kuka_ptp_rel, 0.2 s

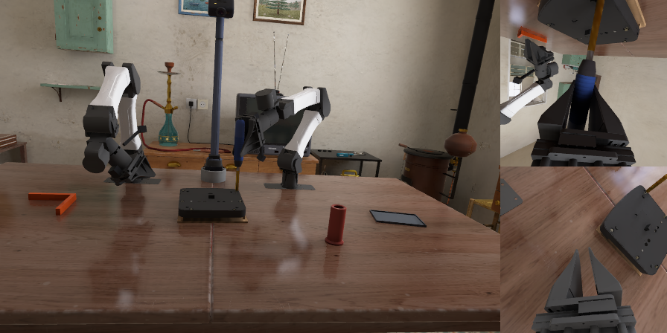R joints -2 17 110 77 55 17, 270 -201 87, -32 58 -75, 52 77 38, 18. L joints 46 -40 144 9 90 -1, 273 75 169, 63 -67 -39, 73 68 1, 30. Camera 1360 -9 386, -97 11 -23, 10 99 7

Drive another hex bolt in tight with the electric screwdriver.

L: PTP_REL {A1 -0.23, A2 0.00, A3 0.11, A4 -0.16, A5 -0.26, A6 0.01}
L: GRIP(19.9)
